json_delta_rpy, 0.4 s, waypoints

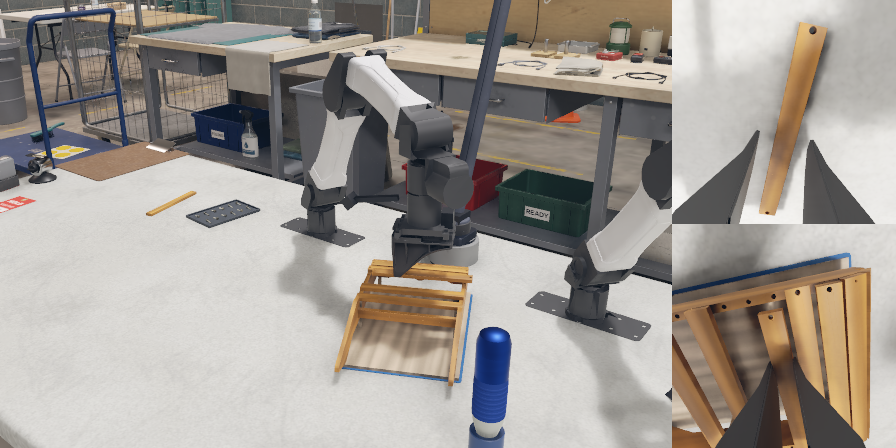R 238 29 77, 0 2 -100, -90 -44 -1, 15. L 348 598 17, -1 1 -100, -88 -47 0, 39. Camera 1151 657 618, -71 -59 -38, -64 77 -2

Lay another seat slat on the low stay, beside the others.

{"right": {"position": {"x": -0.2, "y": -7.8, "z": 0.1}, "rotation": {"roll": -0.6, "pitch": 0.1, "yaw": -0.6}, "grip": 0.07}, "left": {"rotation": {"roll": 0.0, "pitch": -0.5, "yaw": -0.3}, "grip": 0.46}}
